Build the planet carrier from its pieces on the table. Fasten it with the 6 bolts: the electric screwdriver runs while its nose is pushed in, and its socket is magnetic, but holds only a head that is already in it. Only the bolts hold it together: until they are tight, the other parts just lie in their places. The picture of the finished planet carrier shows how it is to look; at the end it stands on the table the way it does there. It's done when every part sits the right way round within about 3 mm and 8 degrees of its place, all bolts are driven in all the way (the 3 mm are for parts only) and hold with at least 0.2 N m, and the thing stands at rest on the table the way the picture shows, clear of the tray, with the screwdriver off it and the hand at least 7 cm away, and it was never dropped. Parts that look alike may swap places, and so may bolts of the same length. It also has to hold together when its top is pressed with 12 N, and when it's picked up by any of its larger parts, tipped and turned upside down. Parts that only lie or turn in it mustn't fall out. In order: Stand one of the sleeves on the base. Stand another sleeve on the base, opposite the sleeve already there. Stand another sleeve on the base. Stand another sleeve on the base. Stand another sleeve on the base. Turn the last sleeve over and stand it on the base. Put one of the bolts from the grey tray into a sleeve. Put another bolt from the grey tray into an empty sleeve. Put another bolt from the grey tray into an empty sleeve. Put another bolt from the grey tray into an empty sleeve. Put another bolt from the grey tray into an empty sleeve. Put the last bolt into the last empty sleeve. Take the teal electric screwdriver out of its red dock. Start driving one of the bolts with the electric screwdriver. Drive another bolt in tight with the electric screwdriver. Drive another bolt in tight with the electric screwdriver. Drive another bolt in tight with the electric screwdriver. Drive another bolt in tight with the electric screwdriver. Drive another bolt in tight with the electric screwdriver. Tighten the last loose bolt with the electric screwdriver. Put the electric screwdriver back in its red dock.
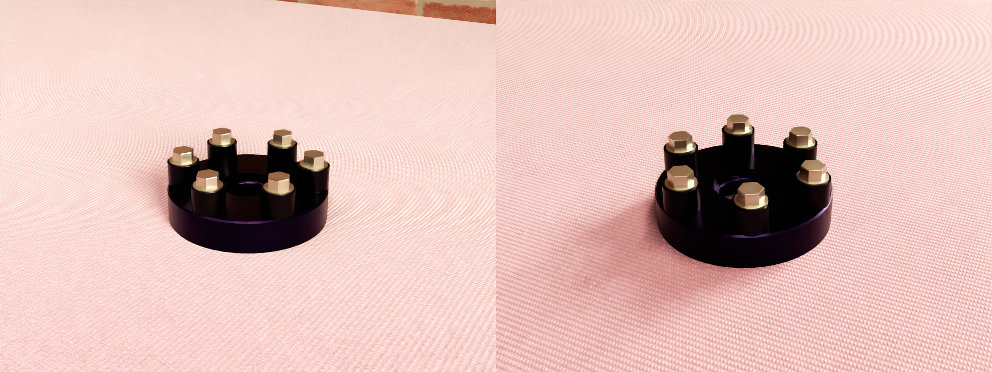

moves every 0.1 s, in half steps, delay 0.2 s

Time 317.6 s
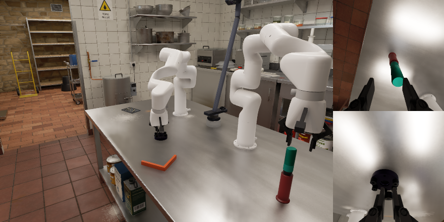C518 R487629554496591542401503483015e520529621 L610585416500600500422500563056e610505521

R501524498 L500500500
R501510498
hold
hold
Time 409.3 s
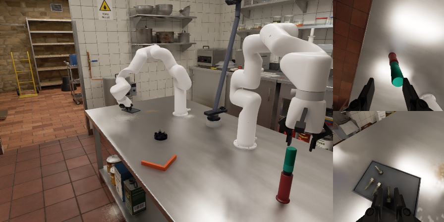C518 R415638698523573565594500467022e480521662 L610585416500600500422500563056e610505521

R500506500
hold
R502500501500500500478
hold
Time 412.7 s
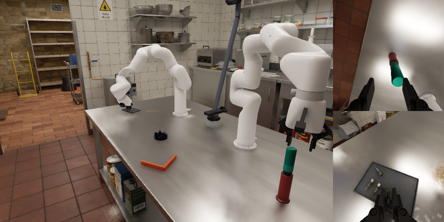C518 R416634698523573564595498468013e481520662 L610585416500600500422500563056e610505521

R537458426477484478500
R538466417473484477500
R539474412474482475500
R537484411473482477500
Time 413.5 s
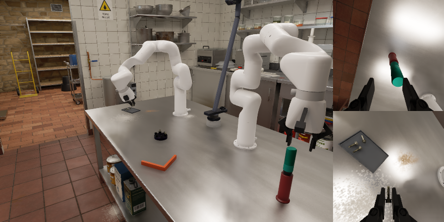C518 R431620665532584543594465499013e497510665 L610585416500600500422500563056e610505521

R540500410472480483500
R540502408472480483500
R539502412471480485500
R539500414469480484500
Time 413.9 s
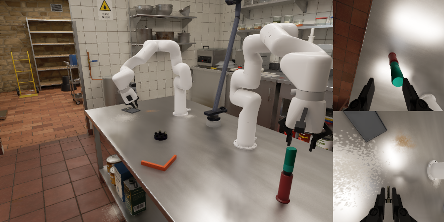C518 R438619649537587533588456518013e499509664 L610585416500600500422500563056e610505521

R540496410469480486500
R542498408471480487500
R542500408470480489500
R542502408468480488500
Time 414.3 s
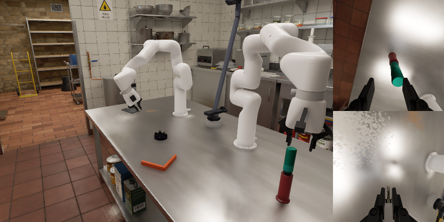C518 R447619631542588521579453540013e500509663 L610585416500600500422500563056e610505521

R539502412469482491500
R537502411469482491500
R537502411469480493500
R538504409467480492500
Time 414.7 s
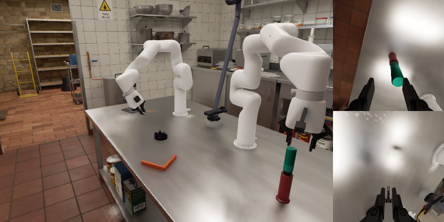C518 R457619609547588507566459563013e501510660 L610585416500600500422500563056e610505521

R540506408466480494500
R541508412466480494500
R541508412466482496500
R538508415468482496500
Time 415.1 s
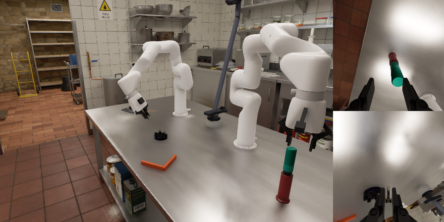C518 R465620593551586496555471578013e499511658 L610585416500600500422500563056e610505521

R538510417467482498500
R534516423467484498500
R527526437473486498500
R517536459484492499500
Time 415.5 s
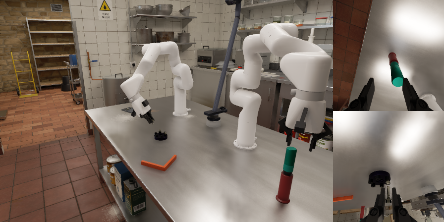C518 R473622576555582484543489590013e497513654 L610585416500600500422500563056e610505521

R506536481491498502500
R502532494
R501520498
hold
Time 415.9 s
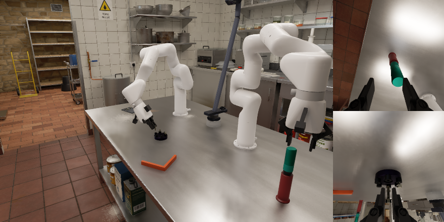C518 R476629568557579478537499593013e493516650 L610585416500600500422500563056e610505521

R499504502
hold
hold
hold
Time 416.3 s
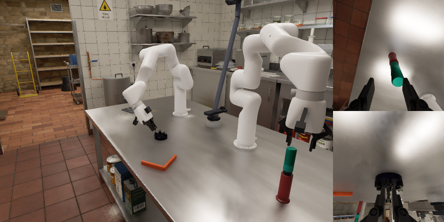C518 R476631568557579478537499593013e492517649 L610585416500600500422500563056e610505521

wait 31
R501502498
R501504498
R501506498
R500504500
R502504501
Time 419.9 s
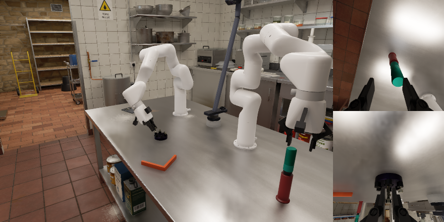C518 R476631568557580478537499593013e492517649 L610585416500600500422500563056e610505521

R502504501
R501504498
R501504498
hold
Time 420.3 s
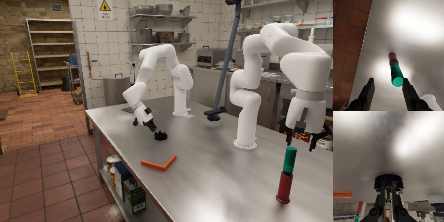C518 R477632568556580478538499593013e492517649 L610585416500600500422500563056e610505521

hold
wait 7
R499502502
R498504501
R498506501
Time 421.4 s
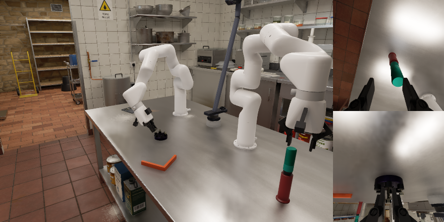C518 R477633567556580478537499593013e491518648 L610585416500600500422500563056e610505521

R498506501
R499506502
R500506500
R501506498
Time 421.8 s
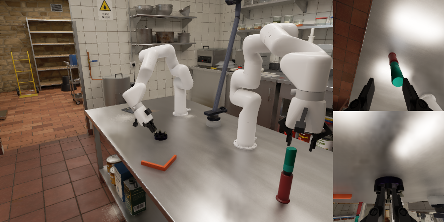C518 R476633568556580478537499593013e491518648 L610585416500600500422500563056e610505521

R501504498
R500504500
R502506501
hold
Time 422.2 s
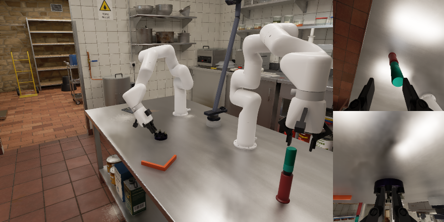C518 R476635568557579478537499593013e490519648 L610585416500600500422500563056e610505521

R502502501
hold
hold
hold
hold
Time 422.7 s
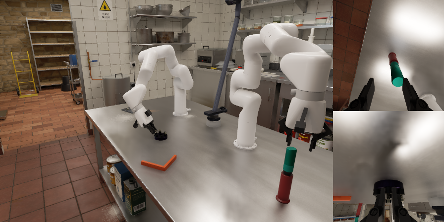C518 R477636568556580478538499593013e490519647 L610585416500600500422500563056e610505521

hold
R500500500500500500515
R500500500500500500504
hold
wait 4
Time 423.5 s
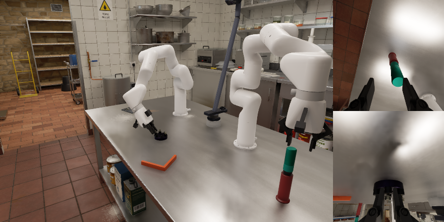C518 R477636568556580478538499593018e490519647 L610585416500600500422500563056e610505521

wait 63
R500488500
R499476502
R498462501
R498458508499500502500
R489460524496500505500
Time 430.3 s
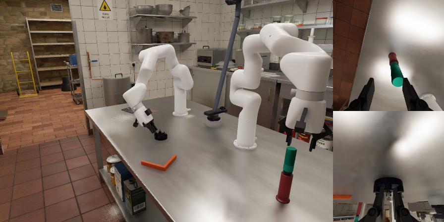C518 R476633568556580478538499593017e491518648 L610585416500600500422500563056e610505521

R475470547494502506500
R465480575488502511500
R457480585485502516500
R456486595482502519500
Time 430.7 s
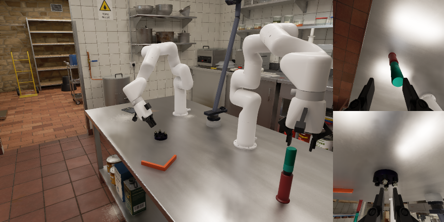C518 R474626573554581476538502592017e497513654 L610585416500600500422500563056e609505521

R454488597478502525500
R451492600477502528500
R451496598479502529500
R449498599481504530500
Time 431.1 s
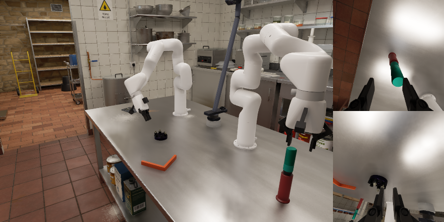C518 R464622592541583463538521590017e508507665 L610585416500600500422500563056e609505521

R452496596482502530500
R455498595484502531500
R455502599486502533500
R453504599490500534500
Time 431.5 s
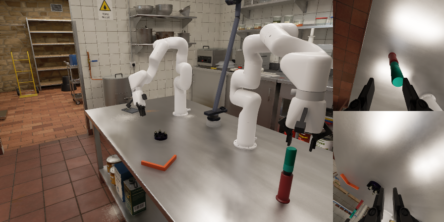C518 R453621615520583449531544584017e520504673 L610585416500600500422500563056e610505521

R450502598493500536500
R449500599500502535500
R451502600504502535500
R451500598509500534500
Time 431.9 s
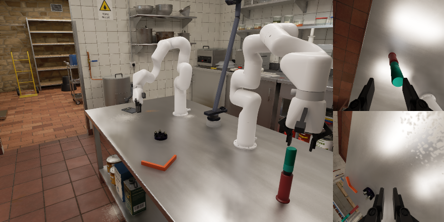C518 R444621633502582443520556580017e523504676 L610585416500600500422500563056e610505521

R452500604512500535500
R455498601517502532500
R457498602520504529500
R454500603523502528500
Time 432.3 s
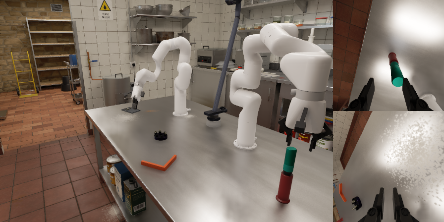C518 R433621654481582446506556583017e524504678 L610585416500600500422500563056e610505521

R454504605525502527500
R452506609527504527500
R453510607528504525500
R454514605528504523500
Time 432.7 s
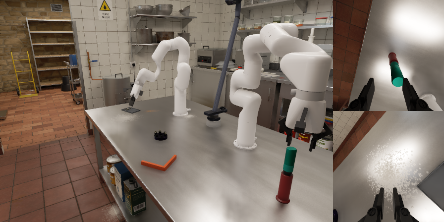C518 R424621676463583459497543590017e521504679 L610585416500600500422500563056e610505521

R457518600527504521500
R461522593524502518500
R463526581519502514500
R471534562514502510500
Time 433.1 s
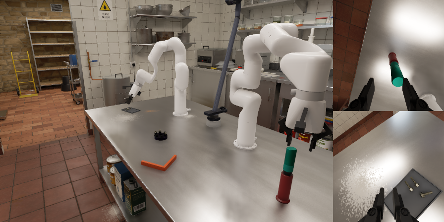C518 R414624698448582476494524597017e510505679 L610585416500600500422500563056e610505521

R479538542510502507500
R488536519
R494526505
R498514499
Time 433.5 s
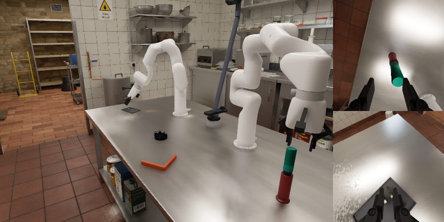C518 R408631711441580485493513599017e497509680 L610585416500600500422500563056e609505521

hold
hold
hold
hold
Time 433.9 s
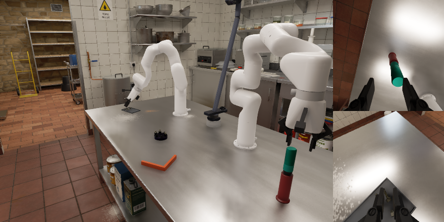C518 R407634712441579486493512599017e494511680 L610585416500600500422500563056e609505521

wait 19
R502504499
R502512499
R503516497
R502514501
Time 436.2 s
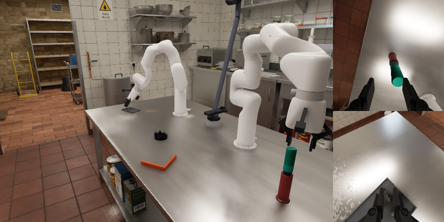C518 R407635712441579486493512599017e494511680 L610585416500600500422500563056e610505521

R500510500
R499510502
R498508499
R499506502
